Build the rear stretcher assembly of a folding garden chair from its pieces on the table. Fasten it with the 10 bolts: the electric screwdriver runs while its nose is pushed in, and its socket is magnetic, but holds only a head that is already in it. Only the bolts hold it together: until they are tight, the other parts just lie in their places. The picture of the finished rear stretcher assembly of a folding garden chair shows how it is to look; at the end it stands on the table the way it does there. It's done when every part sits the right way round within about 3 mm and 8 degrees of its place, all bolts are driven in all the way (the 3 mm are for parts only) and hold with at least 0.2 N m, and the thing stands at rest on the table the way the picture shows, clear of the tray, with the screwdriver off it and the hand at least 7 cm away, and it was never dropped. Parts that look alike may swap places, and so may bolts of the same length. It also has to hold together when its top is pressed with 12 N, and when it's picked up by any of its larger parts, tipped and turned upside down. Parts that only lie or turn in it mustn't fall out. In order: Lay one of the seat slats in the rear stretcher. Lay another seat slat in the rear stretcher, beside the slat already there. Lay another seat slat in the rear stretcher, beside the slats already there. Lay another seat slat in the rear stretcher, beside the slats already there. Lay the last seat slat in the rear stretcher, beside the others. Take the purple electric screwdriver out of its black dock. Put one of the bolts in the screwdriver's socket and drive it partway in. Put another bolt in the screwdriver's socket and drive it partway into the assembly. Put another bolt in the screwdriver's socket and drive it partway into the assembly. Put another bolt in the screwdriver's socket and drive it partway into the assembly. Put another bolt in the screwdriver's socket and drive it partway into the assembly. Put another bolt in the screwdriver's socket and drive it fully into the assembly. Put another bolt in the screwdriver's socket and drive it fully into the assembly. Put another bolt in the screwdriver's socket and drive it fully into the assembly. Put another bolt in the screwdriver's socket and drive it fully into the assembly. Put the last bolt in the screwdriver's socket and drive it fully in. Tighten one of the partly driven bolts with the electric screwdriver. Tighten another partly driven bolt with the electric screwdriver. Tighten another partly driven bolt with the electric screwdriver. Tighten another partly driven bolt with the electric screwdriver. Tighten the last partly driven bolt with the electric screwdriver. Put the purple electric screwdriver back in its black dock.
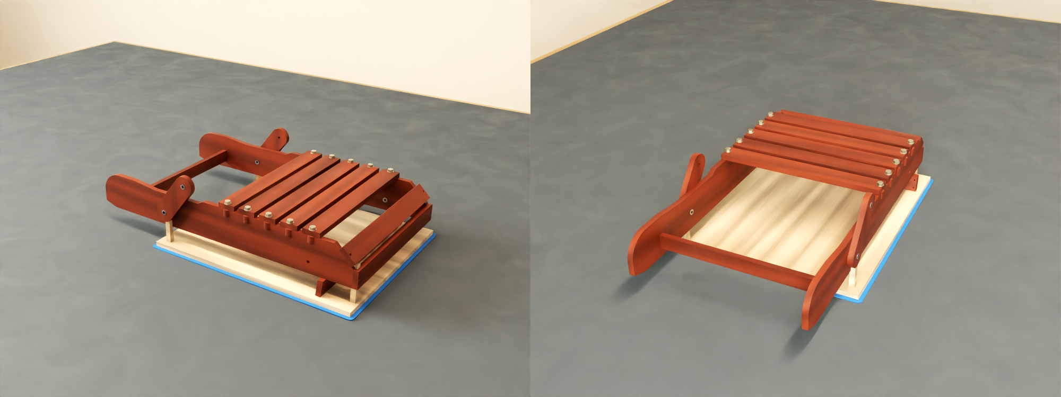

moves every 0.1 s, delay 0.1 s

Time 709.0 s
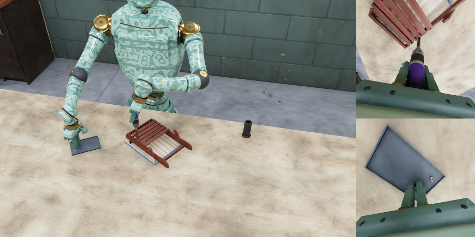C540 R369799555499600500471500404007e366739627 L444750548466594505485500401032e525714579

R501499501500500500504
hold
hold
hold
R500497500500499500500
R499491500500498500500
